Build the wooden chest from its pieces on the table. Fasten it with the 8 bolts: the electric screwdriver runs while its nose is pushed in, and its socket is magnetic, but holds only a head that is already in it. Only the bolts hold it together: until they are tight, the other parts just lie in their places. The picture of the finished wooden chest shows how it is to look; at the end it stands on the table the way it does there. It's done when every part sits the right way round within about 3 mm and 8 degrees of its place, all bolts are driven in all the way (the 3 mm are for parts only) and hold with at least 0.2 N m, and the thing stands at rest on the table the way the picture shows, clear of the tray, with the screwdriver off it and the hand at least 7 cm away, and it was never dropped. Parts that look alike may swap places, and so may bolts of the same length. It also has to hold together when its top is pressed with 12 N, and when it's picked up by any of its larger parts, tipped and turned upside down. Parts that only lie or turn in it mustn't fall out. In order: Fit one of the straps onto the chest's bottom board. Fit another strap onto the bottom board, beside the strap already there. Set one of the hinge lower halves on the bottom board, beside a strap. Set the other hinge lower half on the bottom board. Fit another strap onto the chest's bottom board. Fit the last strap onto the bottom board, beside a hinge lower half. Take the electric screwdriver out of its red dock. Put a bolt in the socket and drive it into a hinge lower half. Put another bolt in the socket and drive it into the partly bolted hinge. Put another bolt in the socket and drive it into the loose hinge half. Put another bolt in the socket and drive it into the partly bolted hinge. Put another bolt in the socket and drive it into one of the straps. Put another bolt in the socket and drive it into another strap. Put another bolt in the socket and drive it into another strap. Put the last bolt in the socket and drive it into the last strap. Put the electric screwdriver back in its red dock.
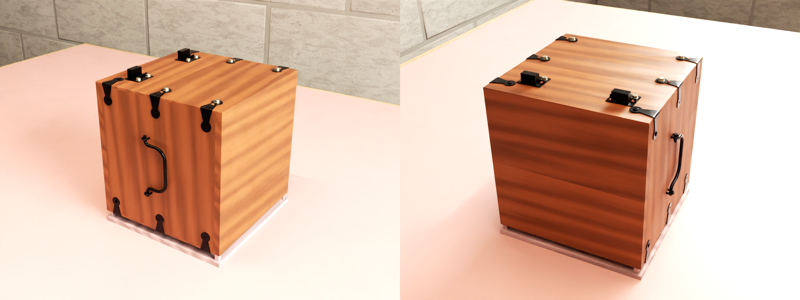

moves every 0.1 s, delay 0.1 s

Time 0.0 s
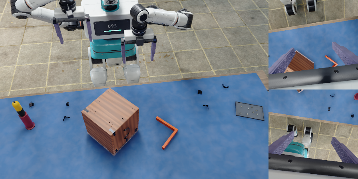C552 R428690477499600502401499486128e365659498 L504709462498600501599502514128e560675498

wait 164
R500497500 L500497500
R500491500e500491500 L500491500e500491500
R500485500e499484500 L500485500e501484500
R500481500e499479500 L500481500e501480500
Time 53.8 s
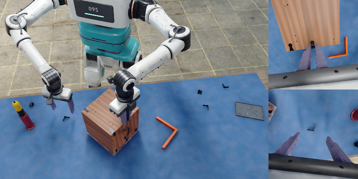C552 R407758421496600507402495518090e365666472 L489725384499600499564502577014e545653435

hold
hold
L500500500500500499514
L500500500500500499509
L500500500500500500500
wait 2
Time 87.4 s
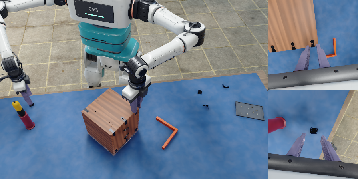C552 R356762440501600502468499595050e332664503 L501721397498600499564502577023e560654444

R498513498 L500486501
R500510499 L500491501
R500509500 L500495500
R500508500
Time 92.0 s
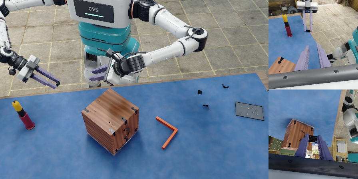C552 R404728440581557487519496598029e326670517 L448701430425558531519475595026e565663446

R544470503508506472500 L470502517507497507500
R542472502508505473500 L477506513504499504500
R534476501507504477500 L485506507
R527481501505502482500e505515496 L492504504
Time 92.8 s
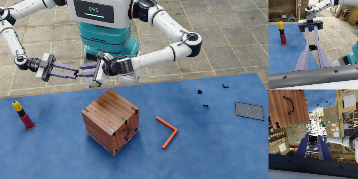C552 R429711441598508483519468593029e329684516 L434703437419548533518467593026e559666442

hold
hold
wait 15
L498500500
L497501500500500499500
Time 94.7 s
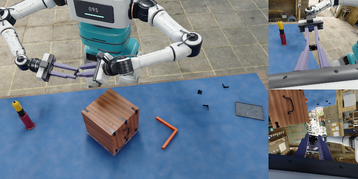C552 R429711441598508483519468593029e329685516 L434703437419548533518467593026e559666442

L495503501
L492505502499501499500
L491505503
L493504502
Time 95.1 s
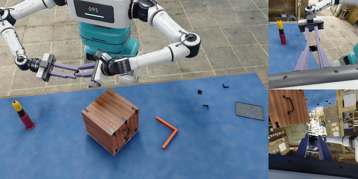C552 R429711441598508483519468593029e329685516 L432704438420550533518467593026e557666441

L496503502
hold
L499501500
hold
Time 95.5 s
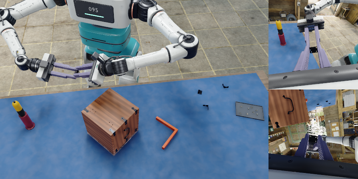C552 R429711441598508483519468593029e329685516 L430705439420550533519468593026e555667440

hold
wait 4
L500499500500500500474
hold
hold
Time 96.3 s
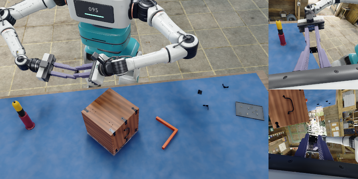C552 R429711441598508483519468593029e329685516 L430705439420550533519468593026e555667440

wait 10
R500500500500500500514
R500500500500500500513
hold
hold
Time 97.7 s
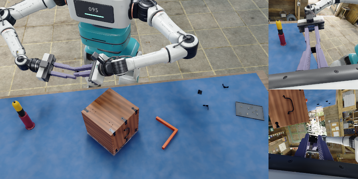C552 R429711441598508483519468593029e329685516 L430705439420550533519468593017e555667440

hold
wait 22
R499499501
R497499501
R492499501
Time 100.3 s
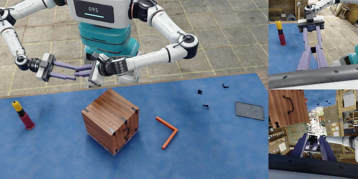C552 R429711441598508483519468593042e329685516 L430705439420550533519468593017e555667440

R486499502
R479498504
R470497506
R466496506 L503500495501499497500
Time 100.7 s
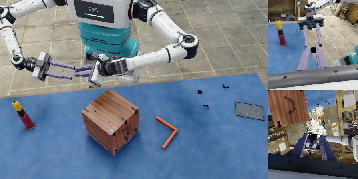C552 R423710442598508483519468593042e327683519 L430705439420550533519468593017e555667440

R469496506 L510500484502496490500
R476497504 L518500472503493483500
R484499503 L523500461504491478500
R491500501 L527500456504488475500e484467496
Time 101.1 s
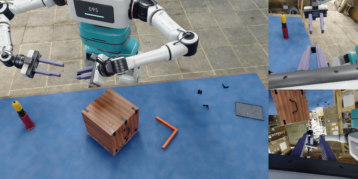C552 R409709445598508482519468593042e325681526 L434705432426560531508463593017e554661439

R496500500e499496499 L529500455502487475500
L529500455501486475500
L529501455500484475500
L529503455499483476500
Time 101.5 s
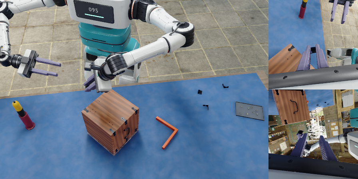C552 R407708445598508483519468593042e325680526 L446706412447582522476461589017e546649437

L530503454498483477500
L530504454496483477500
L529506455495483477500
L526513458494483479500
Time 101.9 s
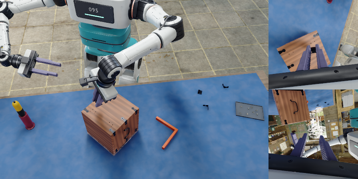C552 R407708445598508483519468593042e325680526 L460708391475596510443477579017e534641435

L523523464494486483500
L517526474495490488500
L508520487e490504498
L501512497
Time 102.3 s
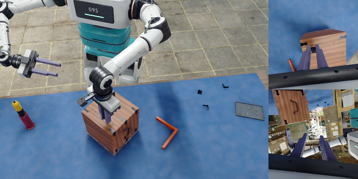C552 R407709445598508483519468593042e325680526 L470716376500600500424499565017e521642433

L500505500499500500500
L500503500
L500502500
hold
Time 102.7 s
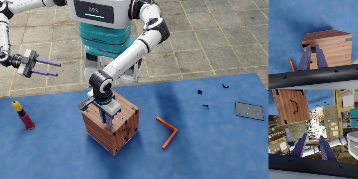C552 R407708445598508483519468593042e325680526 L470719375501600499423501564017e520642432

hold
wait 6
L500502501
L501505501
L501507500
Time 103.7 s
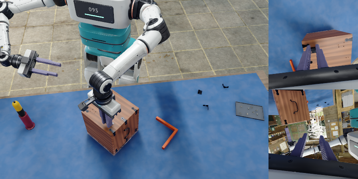C552 R407708445598508483519468593042e325680526 L470720375501600499423501564017e521642432

L500506500
L500504501
L500502501
hold
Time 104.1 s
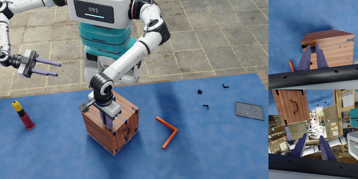C552 R407708445598508483519468593042e325680526 L471722375501600499423501564017e521643432

hold
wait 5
L500502500
hold
L500503500
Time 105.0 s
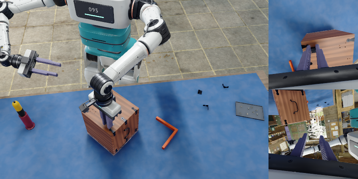C552 R407708445598508483519468593042e325680526 L471722375501600499423501564017e521643432

L500503500
L500503500
L500503501
hold
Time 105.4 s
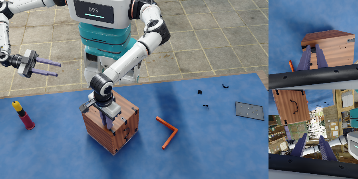C552 R407708445598508483519468593042e325680526 L471723375501600499423501564017e521644432

R500500500
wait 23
L500503501501500499517
hold
hold
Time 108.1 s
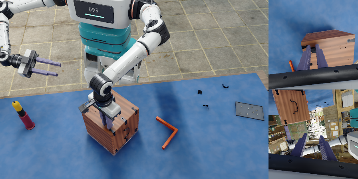C552 R407708445598508483519468593042e325680526 L471723375501600499423502564017e521644432

hold
L500501500
hold
hold
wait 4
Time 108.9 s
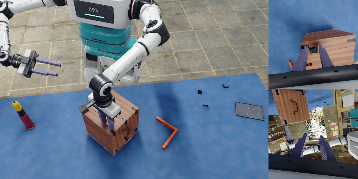C552 R407708445598508483519468593042e325680526 L471723375502600499423502564034e520644432

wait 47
L500497501
L502492502
L507485505
L515480511500500501540
L527482518500500501540
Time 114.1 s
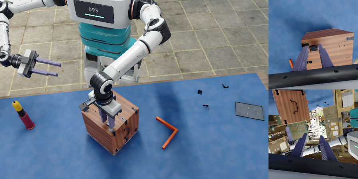C552 R407708445598508483519468593042e325680526 L472720376502600499424502564034e522642433

L537488525500500500540
L542494528501499499540
L542498528501499500537
L542501528e549508521
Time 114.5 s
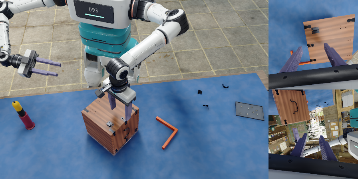C552 R407708445598508483519468593042e325680526 L487714386501600498423502564081e541637439

L543502529
L543505530501499499500
L541507530e542522526
L541507528
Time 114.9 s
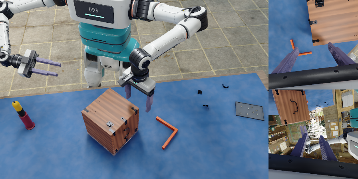C552 R407708445598508483519468593042e325680526 L505715399501600498423502563100e563641450

L542508527
L542508527501499500500
L543508528
L542510528
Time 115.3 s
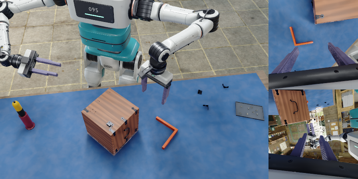C552 R407708445598508483519468593042e325680526 L523718412500600498422501563100e580653465

L541511528501499499500
L541512528
L541512527
L540513527
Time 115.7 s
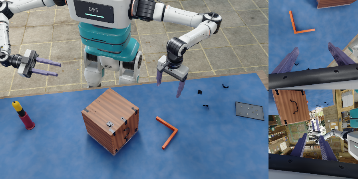C552 R407708445598508483519468593042e325680526 L542723424500600498421501562100e589669483

L539514528501499499500e505520544
L539516527e503507546
L540518527e501499547
L540520526e499497545
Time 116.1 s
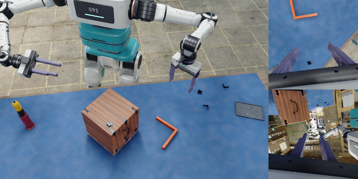C552 R407708445598508483519468593042e325680526 L559729436500600499421501561100e591680504

L540522526501499499500
L538523524
L535527522
L532532520e491507526
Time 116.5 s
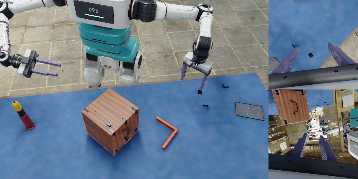C552 R407708445598508483519468593042e325680526 L576739448500600499421501561100e590680523

L528535517
L519534512
L511530508e497505508
L505520504
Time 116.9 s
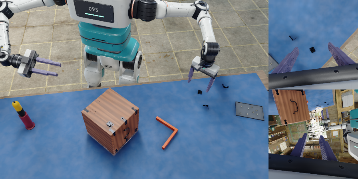C552 R407708445598508483519468593042e325679526 L588754455500600499420500561100e587682531

L502512501
hold
L500501500
hold
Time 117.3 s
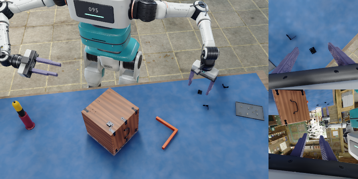C552 R407708445598508483519468593042e325680526 L589760456501600499420501560100e586683532

L500500500500499500500
hold
hold
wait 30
L500500501500502500460
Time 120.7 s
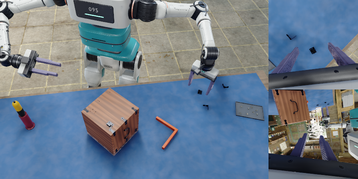C552 R407708445598508483519468593042e325680526 L589760456501600499420501560100e586683532

L500501502500508500460
L502502503500516500460e499499504
L504504505500527500500
L504506508500536500460e499495506
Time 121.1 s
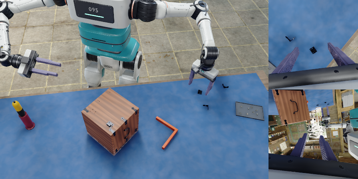C552 R407708445598508483519468593042e325680526 L590761457501600499428501570088e586683533

L505507509500541500460
L505507509500542500500e499494506
L505508508500542500500
L505511508500539500500e499495503
